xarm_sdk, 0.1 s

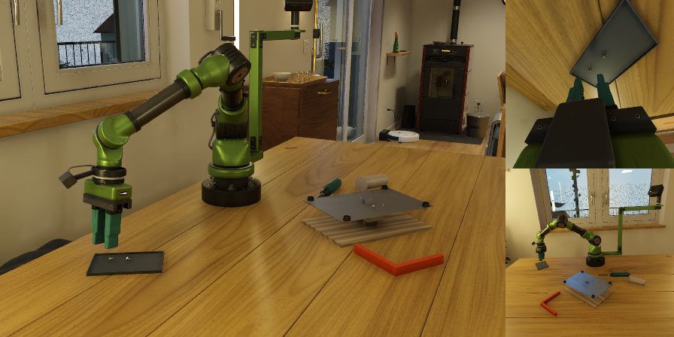R -24 -501 810, -3 -14 -99, 99 -17 0, 28. Camera 716 -1305 1244, -43 87 -26, 90 45 1
arm.set_servo_cartesian([-23.6, -500.6, 809.9, -179.9, 8.1, 80.1])
arm.set_gripper_position(254)

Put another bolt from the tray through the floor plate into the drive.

arm.set_servo_cartesian([-22.7, -502.4, 799.9, -179.9, 8.1, 79.6])
arm.set_gripper_position(91)
